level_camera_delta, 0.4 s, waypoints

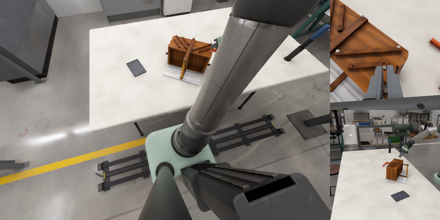R 282 429 592, -25 76 60, 91 -3 42, 6. Base. Camera 625, 0 91 40, 100 0 0

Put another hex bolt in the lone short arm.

R494504510500500500494 B500500500
